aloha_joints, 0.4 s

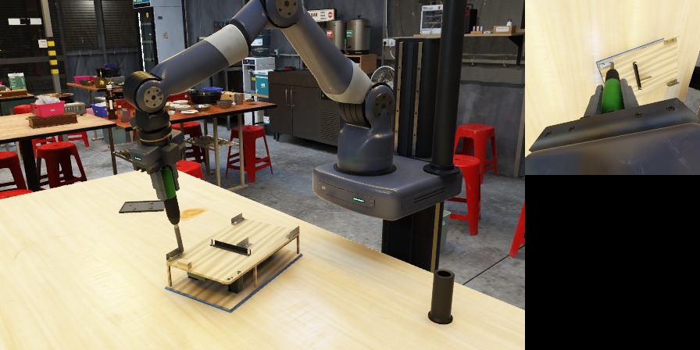R joints 6 54 59 -10 79 69, 586 -92 1007, -20 -16 -97, -92 -30 24, 30. Torso joints 588. Base. Camera 1016 822 1332, -57 -77 -29, -79 61 -3
[0.099, 0.943, 1.028, -0.181, 1.373, 1.197, 0.28, 0.588, 0.000, 0.000, 0.000]

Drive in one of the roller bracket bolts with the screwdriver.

[0.103, 0.949, 1.026, -0.183, 1.370, 1.195, 0.00, 0.588, 0.000, 0.000, 0.000]
